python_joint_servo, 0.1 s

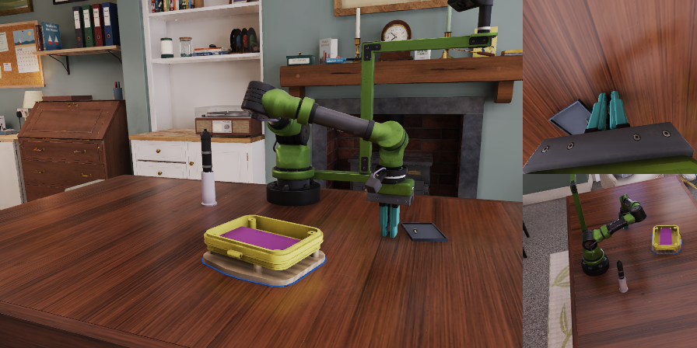R joints 2 70 77 108 -95 85 -97, 251 315 14, -5 1 -100, -13 -99 0, 9. Camera 1210 401 343, -90 -38 -20, -38 92 -2
arm.servo_j([0.034, 1.215, 1.350, 1.883, -1.660, 1.481, -1.697])
arm.gripper.move(0.009)

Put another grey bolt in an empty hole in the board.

arm.servo_j([0.034, 1.212, 1.351, 1.883, -1.657, 1.482, -1.698])
arm.gripper.move(0.008)
